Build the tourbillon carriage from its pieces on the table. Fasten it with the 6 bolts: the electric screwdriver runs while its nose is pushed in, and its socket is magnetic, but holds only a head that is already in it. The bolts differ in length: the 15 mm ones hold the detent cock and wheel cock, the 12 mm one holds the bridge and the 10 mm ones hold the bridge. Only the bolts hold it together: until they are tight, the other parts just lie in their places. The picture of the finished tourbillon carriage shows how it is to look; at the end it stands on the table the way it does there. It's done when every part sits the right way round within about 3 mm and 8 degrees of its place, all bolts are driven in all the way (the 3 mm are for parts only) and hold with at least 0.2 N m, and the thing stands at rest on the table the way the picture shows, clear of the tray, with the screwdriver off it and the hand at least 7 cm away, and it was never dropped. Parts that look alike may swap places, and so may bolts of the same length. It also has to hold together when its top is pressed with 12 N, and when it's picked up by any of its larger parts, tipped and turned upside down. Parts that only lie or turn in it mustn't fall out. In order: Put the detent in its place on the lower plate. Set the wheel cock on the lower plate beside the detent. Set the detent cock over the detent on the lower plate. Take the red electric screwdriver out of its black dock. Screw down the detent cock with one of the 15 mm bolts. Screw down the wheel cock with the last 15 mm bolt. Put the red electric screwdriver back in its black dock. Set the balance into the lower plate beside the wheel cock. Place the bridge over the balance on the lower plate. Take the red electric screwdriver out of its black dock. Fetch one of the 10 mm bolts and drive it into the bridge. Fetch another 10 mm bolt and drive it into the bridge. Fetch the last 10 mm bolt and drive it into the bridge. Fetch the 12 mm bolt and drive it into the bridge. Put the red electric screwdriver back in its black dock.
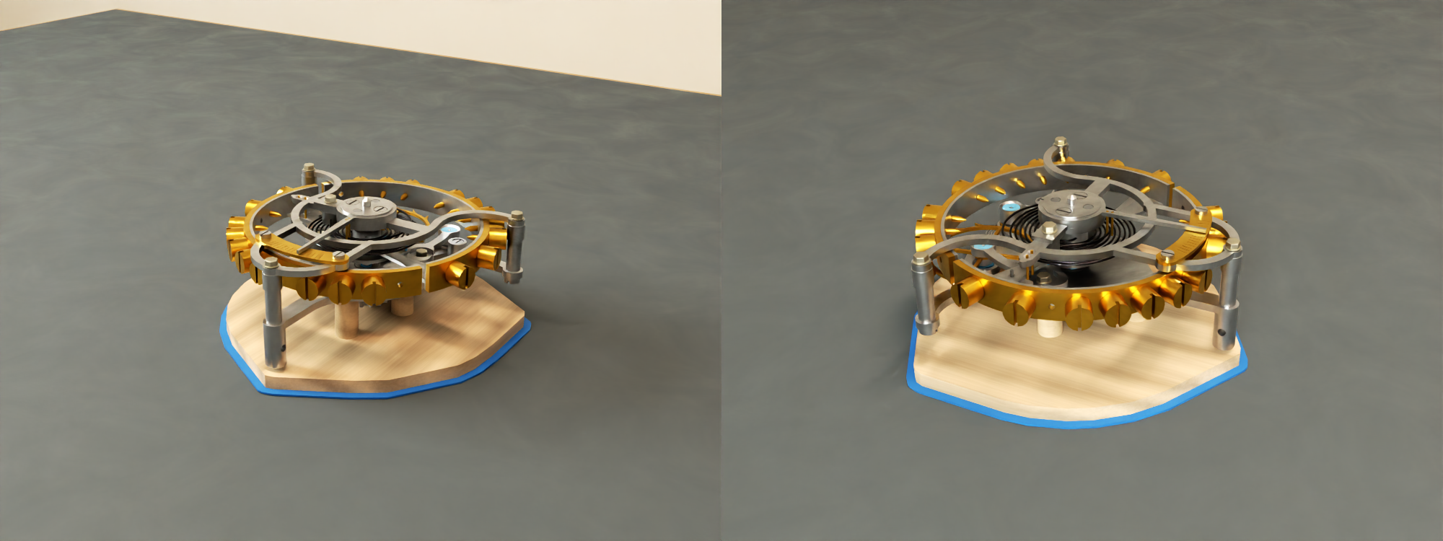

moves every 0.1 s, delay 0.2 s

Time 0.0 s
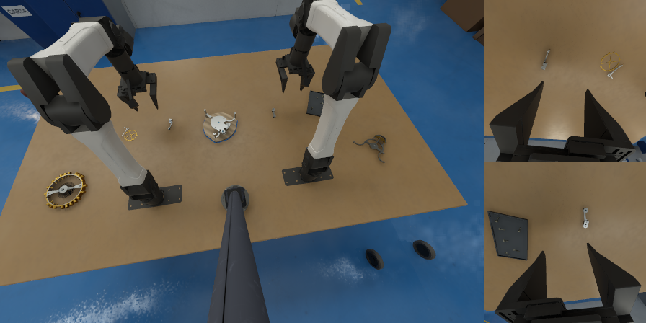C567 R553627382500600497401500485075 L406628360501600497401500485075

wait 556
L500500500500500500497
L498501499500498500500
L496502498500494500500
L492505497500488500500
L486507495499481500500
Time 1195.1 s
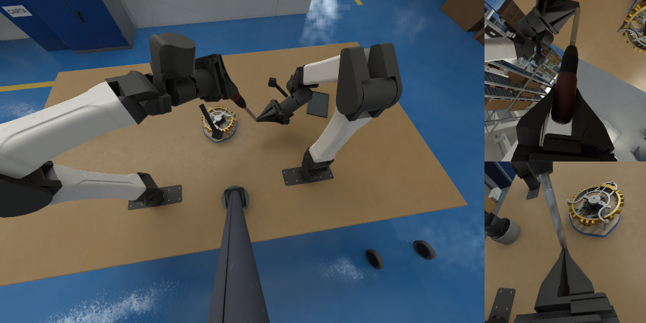C567 R514629347425557466472520594001 L492593347558543569420544540034

hold
hold
L506475504
hold
L505475505507500493500
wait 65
R501501501500500500517
hold
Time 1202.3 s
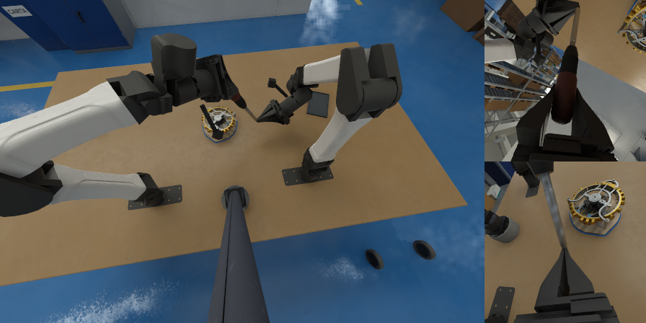C567 R515630347426559466472519594001 L493593347558543569420544540034

hold
hold
R500500500 L505474505
L504470506
R501499500 L503466507508500493500
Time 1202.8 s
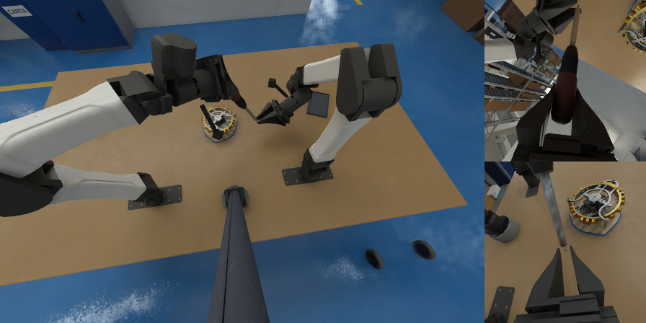C567 R515630347426558466472519594018 L492593347558543569419544540034

L500462512508501496500
L497461518509503502500
R502498501 L490462528509506510500
R504496502 L485466536509509516500
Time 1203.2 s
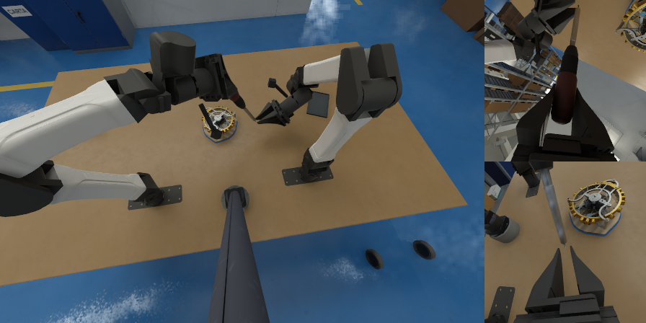C567 R515630347426558466472520594018 L491592348557545568418540541034

R502493503498499500500 L480471541508512520500
R498491503494497500540 L479477540507513521500
R489491502489495499540 L482483534506512517500
R479492500484493498540 L487488527505509511500
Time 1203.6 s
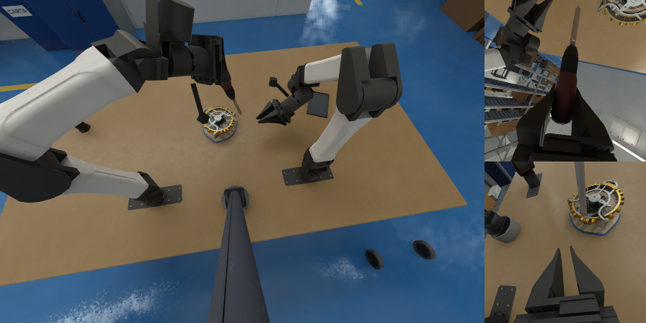C567 R515628348427558464471521593018 L484589358551559563417518552034

R470494497481492497532 L494491519506506505500
R466497495481492497500 L500491513
R470499495484493497500 L504489509
R477501496488495498500 L505490507
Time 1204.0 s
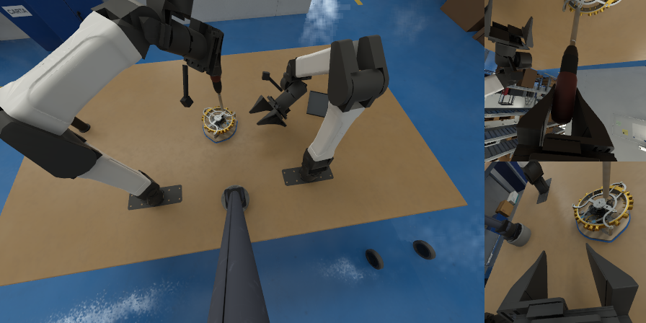C567 R508625348432551448464538585075 L478591364546568557420503560034

R486501498
R493501499496499499500
hold
R498500501
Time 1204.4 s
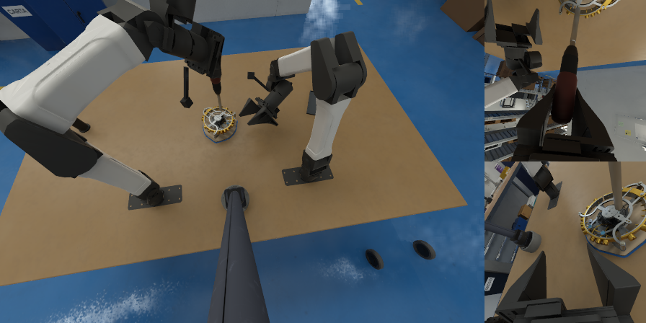C567 R501626346436546438461549578075 L478593364546569556421503561034

hold
hold
hold
hold
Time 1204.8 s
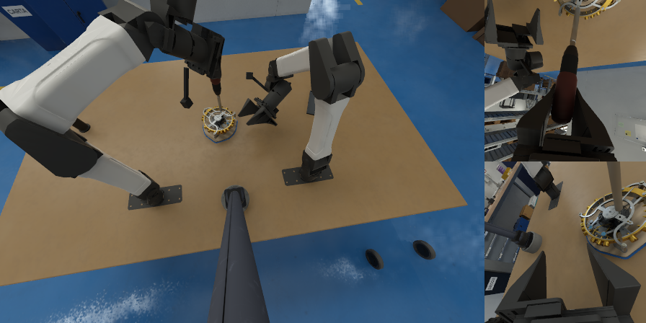C567 R501626346436546438461550577075 L478593364546569556421503561034

hold
hold
hold
hold
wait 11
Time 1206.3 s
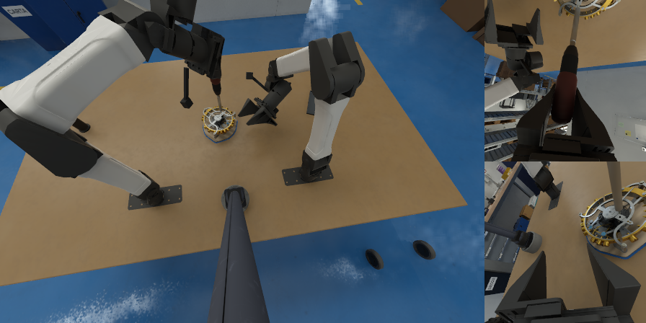C567 R501626346436546438461550577075 L478593364545569556421503561034

hold
hold
hold
hold
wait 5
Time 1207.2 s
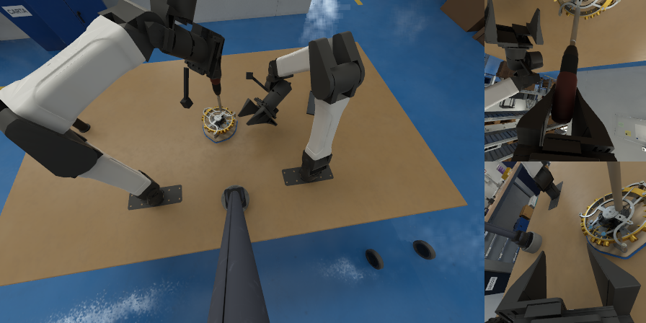C567 R501626346436546438461550577075 L478593364545569556421503561034

hold
hold
hold
hold
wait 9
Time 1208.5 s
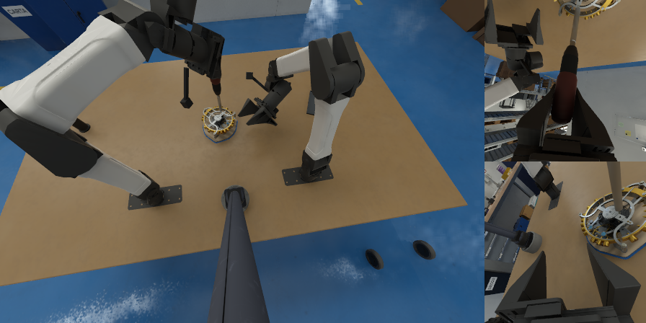C567 R501626346436546438461550577075 L478593364545569556421503561034

hold
hold
hold
hold
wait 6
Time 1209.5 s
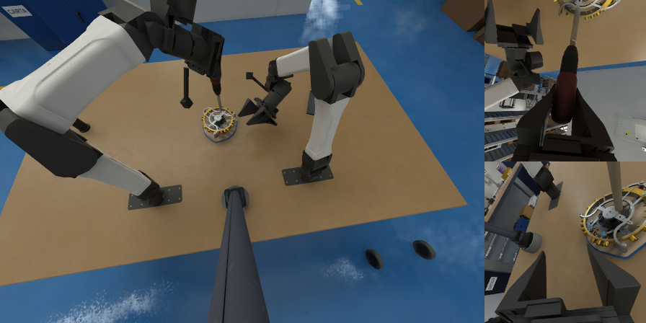C567 R501626346436546438461550577075 L478593364545569556421503561034

hold
hold
hold
hold
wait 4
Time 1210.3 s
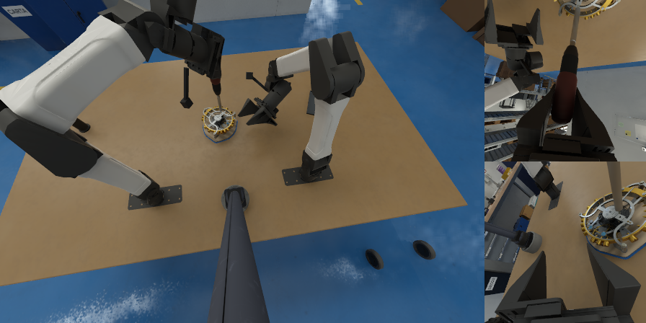C567 R501626346436546438461550577075 L478593364545569556421503561034

hold
hold
hold
hold
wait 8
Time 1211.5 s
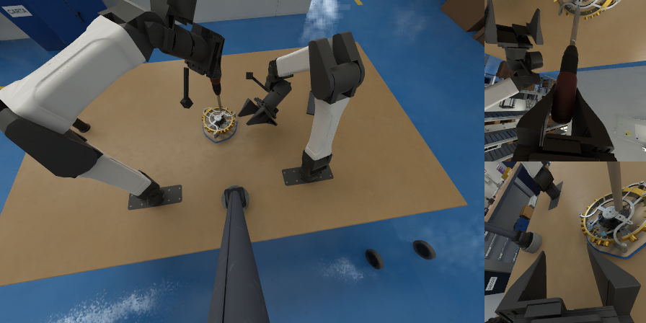C567 R501626346436546438461550577075 L478593364545569556421503561034

hold
hold
hold
hold
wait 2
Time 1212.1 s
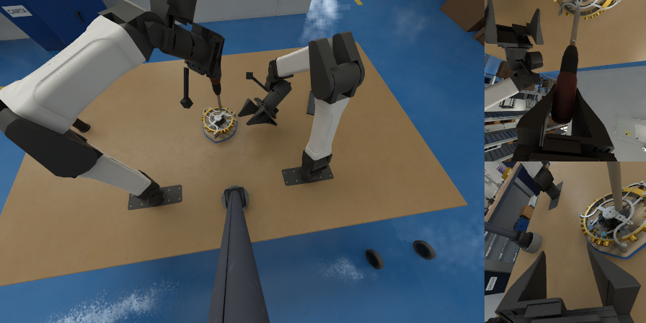C567 R501626346436546438461550577075 L478593364546569556421503561034

hold
hold
hold
hold
hold
L505481507
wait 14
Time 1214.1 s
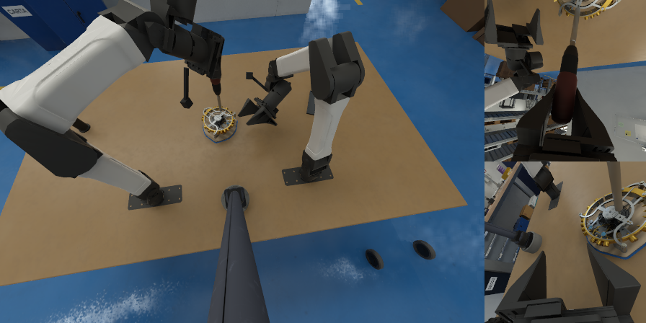C567 R501626346436546438461550577075 L478593364545569556421503561034

hold
hold
hold
hold
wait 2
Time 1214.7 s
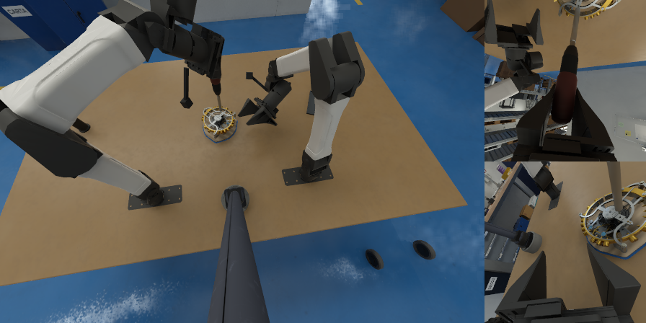C567 R501626346436546438461550577075 L478593364545569556421503561034

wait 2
L505483507
L505485507
L504486507
L504485507
L504485507
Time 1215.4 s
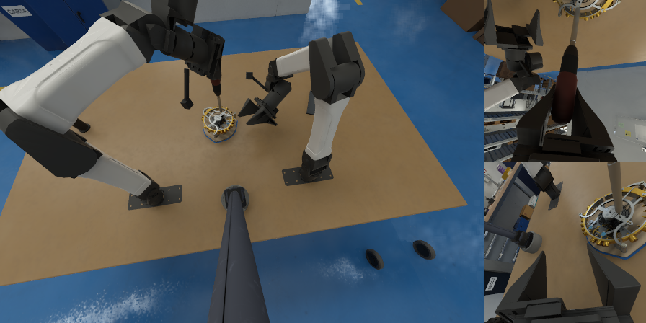C567 R501626346436546438461550577075 L478595364546569556421503561034

L504485506
L503487506507501496500
L503489506505501497500
L504488507
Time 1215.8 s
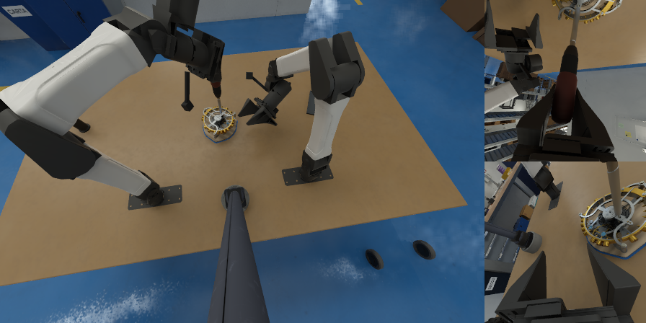C567 R501626346436546438461550577075 L478596364546569556421503561034

L506486508506500496500
L507485509
L506484511507500496500
L506484511
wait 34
L505486509506500496500
L504488507505500497500
L503491505504500498500
L500493504503500498500
L500495503502500499500
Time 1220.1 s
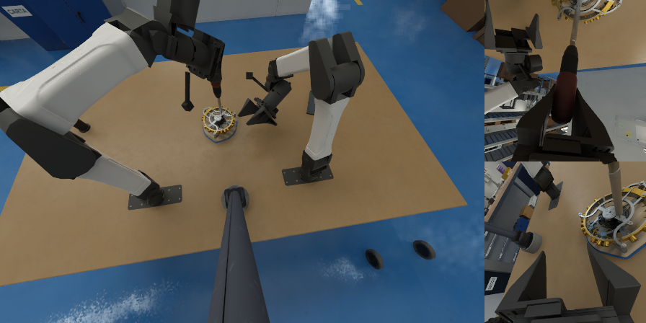C567 R501626346436546438461550577075 L478596364545569556421502561034

L500495503
L500494502
hold
hold
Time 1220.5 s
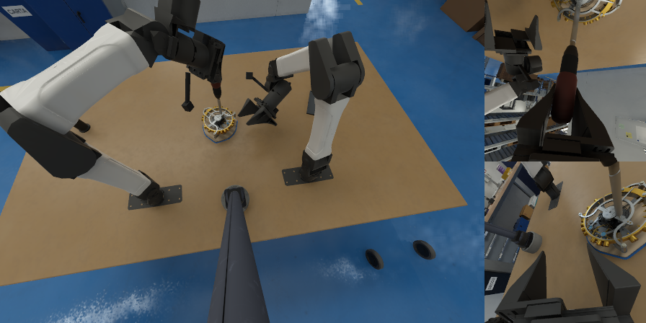C567 R501626346436546438461550577075 L478597365545570556421502561034

hold
hold
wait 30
L500495501502500499500
L500498500501500499500
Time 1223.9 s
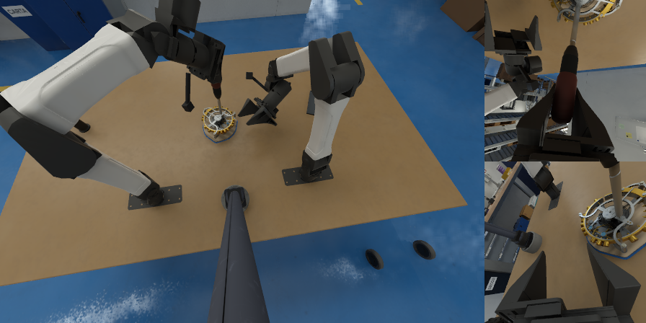C567 R501626346436546438461550577075 L478597365545570556421502561034

L499501500500500499500
L499502499499500499500
L499502498
hold
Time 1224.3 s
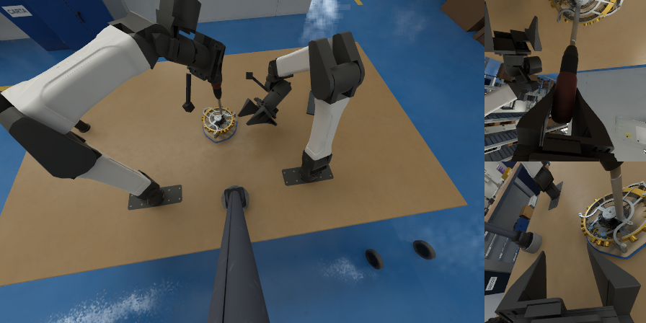C567 R501626346436546438461550577075 L478598365545570555421503561034

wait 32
L499503498
L497508494497500502500
L495515490494500504500
L491522487492500506500
L489528484489500508500
L487535481486500510500
L484541477483499512500
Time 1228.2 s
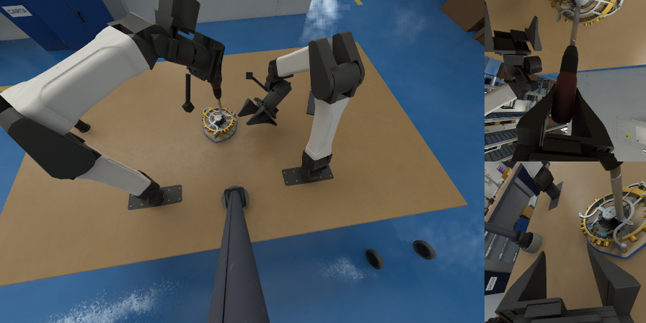C567 R501626346436546438461550577075 L478599364545570556421502561034

L481548473480499513500
L478554469478500515500
L478555467477500516500
hold
hold
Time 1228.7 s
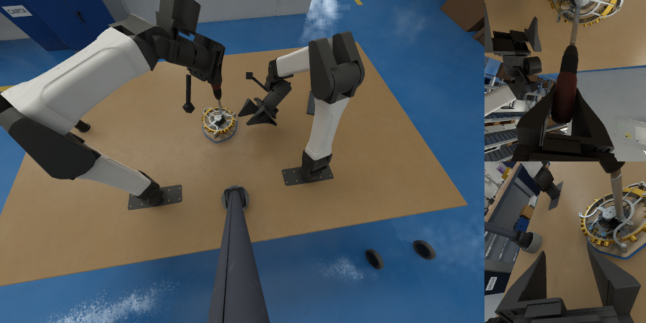C567 R501626346436546438461550577075 L478600365544570555421502561034

L478553468
hold
hold
hold
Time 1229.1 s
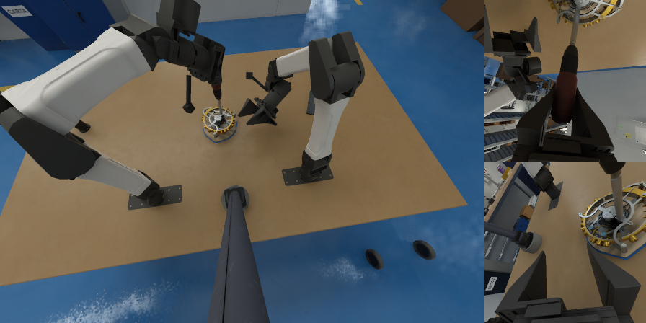C567 R501626346436546438461550577075 L478600364544570555421502561034

hold
hold
L478554467
hold
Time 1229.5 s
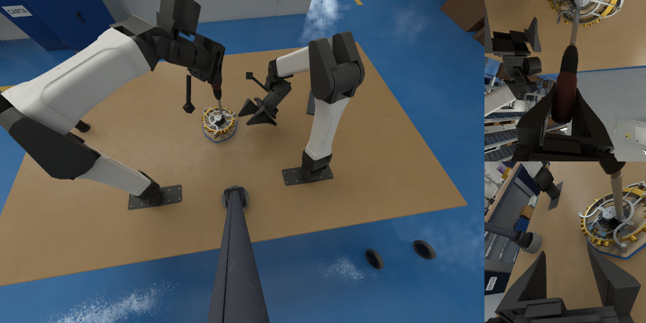C567 R501626346436546438461550577075 L478600364544570555421502561034

hold
hold
hold
hold
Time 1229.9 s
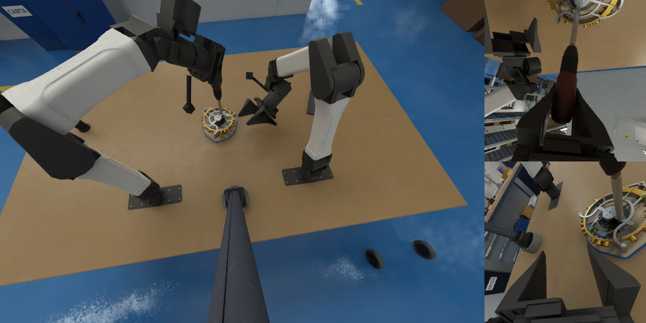C567 R501626346436546438461550577075 L478600364544570555421502561034

L478554467
hold
L477553467
hold
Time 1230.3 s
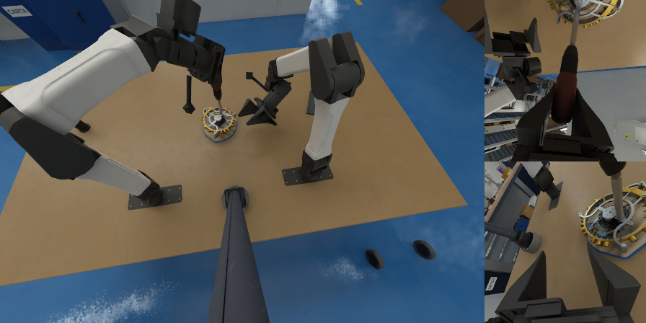C567 R501626346436546438461550577075 L478600364544570555421502561034

hold
L478553467
hold
hold
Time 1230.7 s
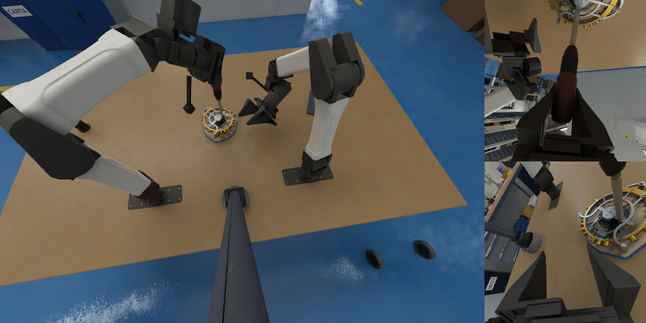C567 R501626346436546438461550577075 L478600365544570555421502561034

hold
L478554467
hold
hold
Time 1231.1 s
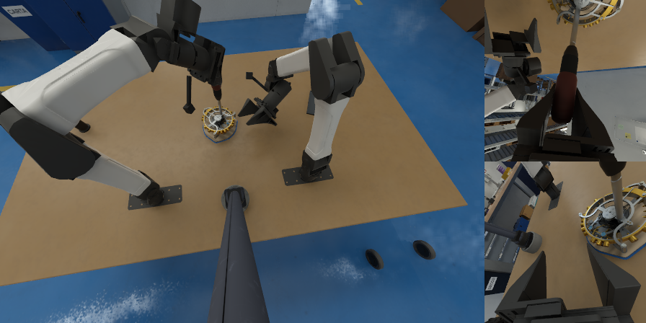C567 R501626346436546438461550577075 L478600364544570555421502561034

hold
hold
hold
hold
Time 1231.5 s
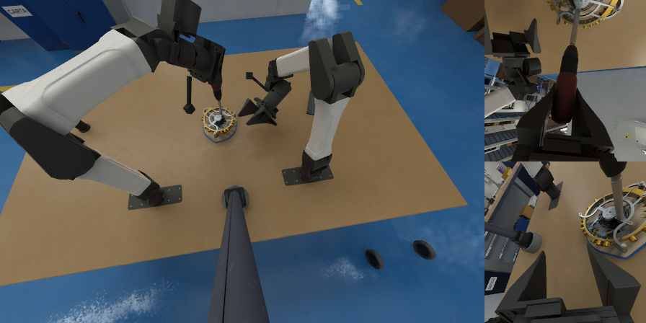C567 R501626346436546438461550577075 L478601365544570555421502561034

hold
hold
L478553468
hold
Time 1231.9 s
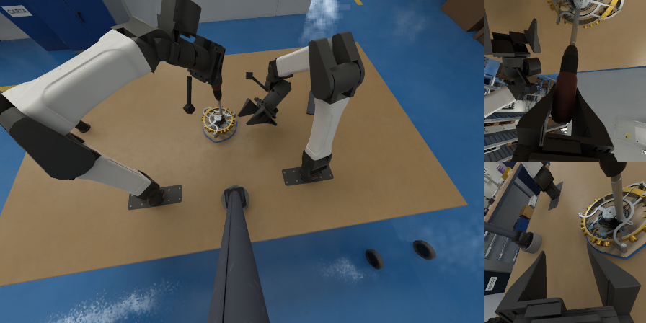C567 R501626346436546438461550577075 L478601365544571555421502561034

hold
L478553467
hold
hold
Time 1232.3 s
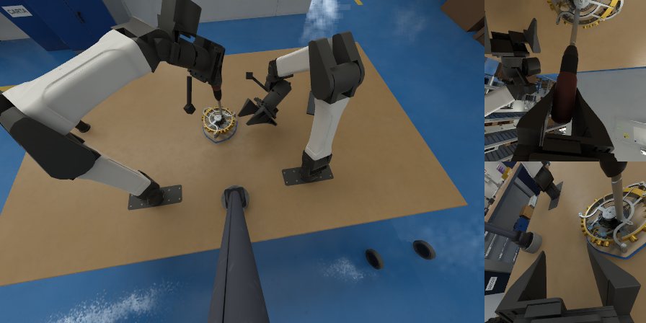C567 R501626346436546438461550577075 L478601365544571556420502560034

L479553466
hold
hold
hold
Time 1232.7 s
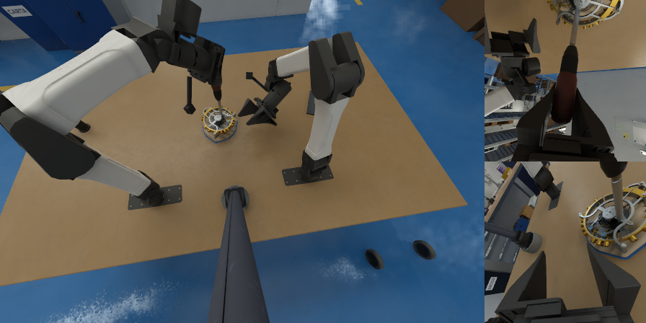C567 R501626346436546438461550577075 L478601365544571556420502560034

hold
L479553467
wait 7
L480549470479501514500
L485536478484501511500
L491521485490501507500
L495506494496501503500
L499492501502500499500
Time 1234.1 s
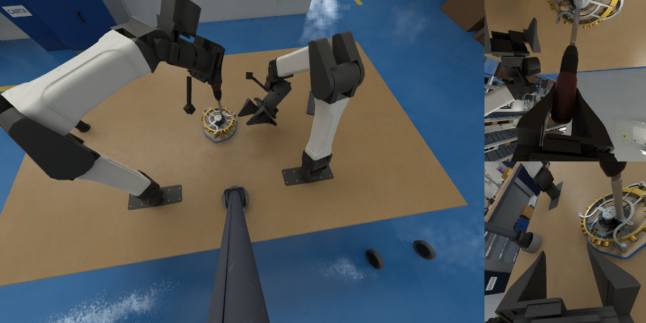C567 R501626346436546438461550577075 L478600365544570556420503560034

L503479506507500496500
L506469510511500494500
L506463513513500493500
L507459514514500492500
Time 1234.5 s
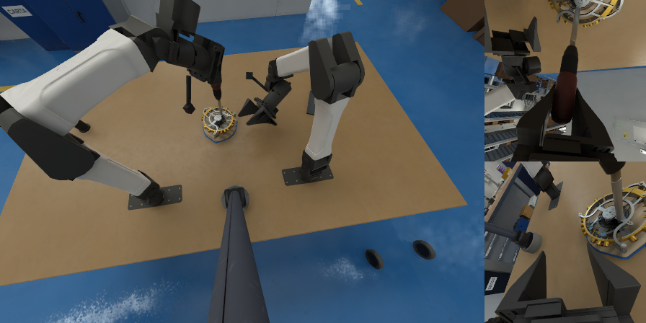C567 R501626346436546438461550577075 L478599365545569556420503560034

L509454514516500491500
L509450516517500490500
L509446518519500489500
L511445518520500488500
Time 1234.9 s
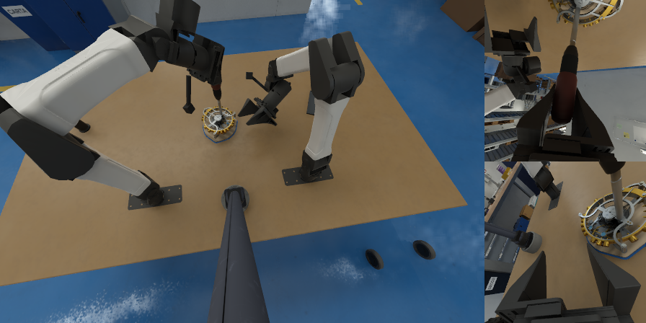C567 R501626346436546438461550577075 L478598365545569557420504560034

hold
hold
L505468511
hold
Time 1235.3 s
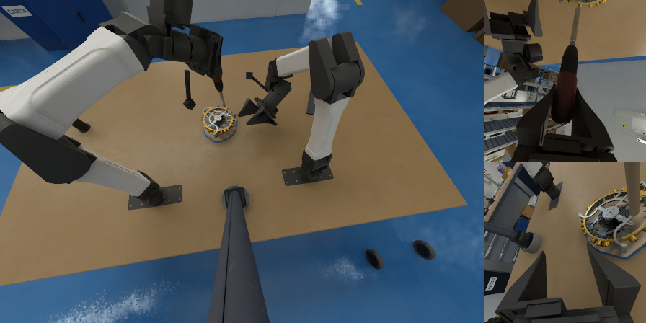C567 R501626346436546438461550577075 L479592367549561562420503560034

hold
L505474508
hold
hold
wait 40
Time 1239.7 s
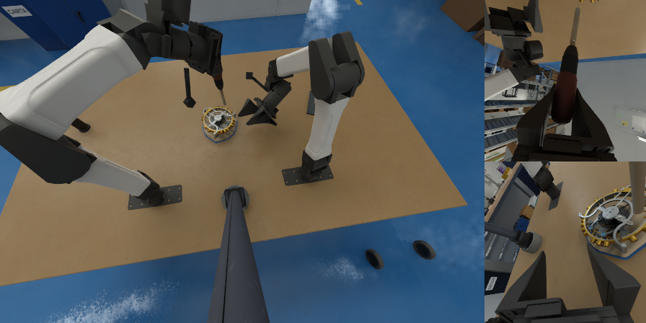C567 R501626346436546438461550577075 L480591367549560563420503560034

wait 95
R500500500501499500500 L502474511509499495500
R501500499504497501500 L497473515509497495500
R504501497509494503500 L489471522509494496500
R507502495515490505500 L478470531508491496500
R510502494521485506500 L466470540507488497500
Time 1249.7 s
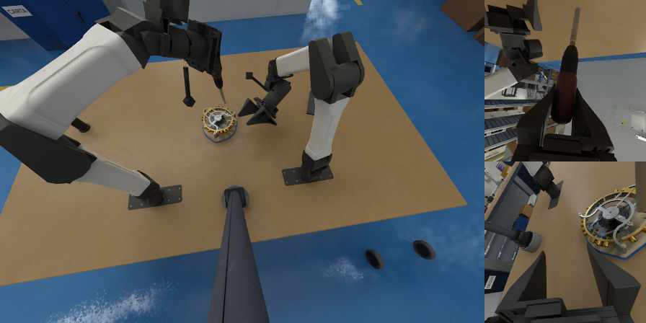C567 R501626346437547438458547578075 L478590369548560564419502558034

R514504493526481507500 L455469545507485497500
R516505494529478507500 L447469546507483498500
R517506495530477507500 L443468542508483498500
R518507498530476507500 L440468539508483498500
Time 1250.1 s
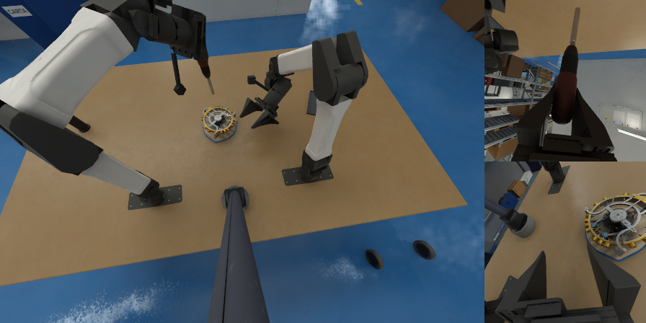C567 R506627343446560441440521577075 L463587381536561571410502544034

R519508500530475506500 L437469536507483498500
R520508503530475505500 L435470533507483499500
R521507505529474504500 L434472529507483499500
R521506509529473503500 L434473524507484499500
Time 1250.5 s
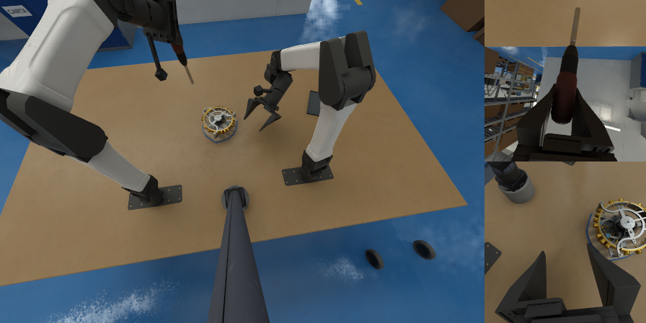C567 R512630343457575450419492559075 L442584391520562576403502524034

R522506511528473502500 L432474520508484500500
R523505513527473501500 L430474516508484500500
R524504516527472500500 L430475512508484500500
R524502519527472498500 L431475509507484501500
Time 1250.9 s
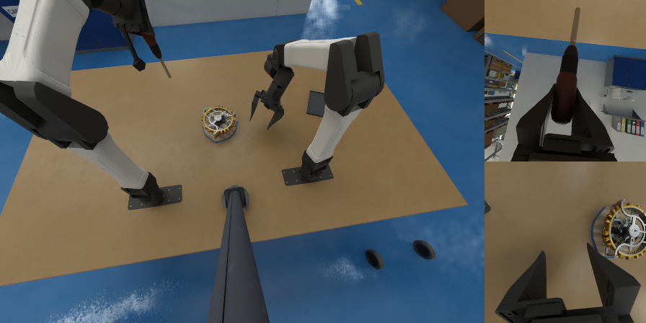C567 R520633346468588465406476525075 L418582397504564577400502504034

R525500522527472497500 L432475505507484501500
R525497524526472495500 L432475502507485501500
R525494526525471494500 L432476498507485502500
R524492526524473493500 L430477494507484502500
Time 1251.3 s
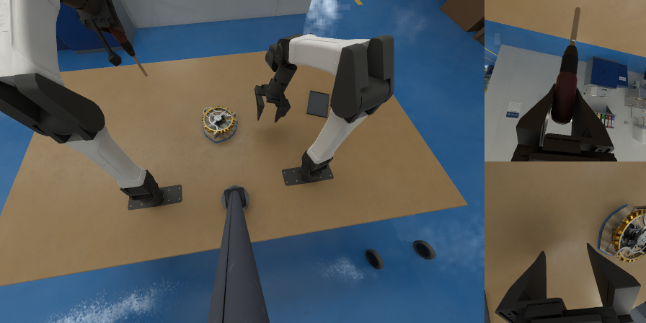C567 R528634353479597486404477485075 L395580397490565575401502485034

R522490525522475492500 L431477490507484502500
R518489522518480493500 L431478486507485503500
R514491517513485494500 L432479482507485503500
R508494511508490496500 L432481478506484503500
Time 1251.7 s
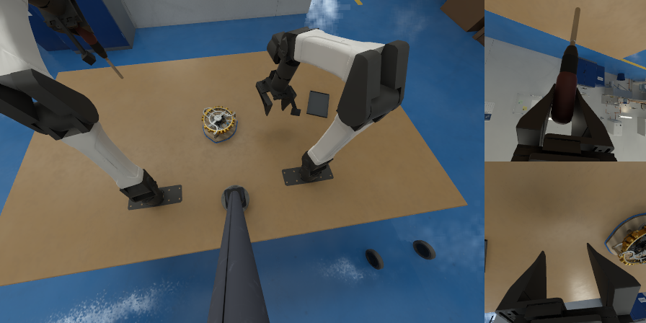C567 R536631361489599507412493453075 L372579392476566571406502466034

L432481476506484504500
L434480473506485504500
L436479470507485505500
L439478466507485505500
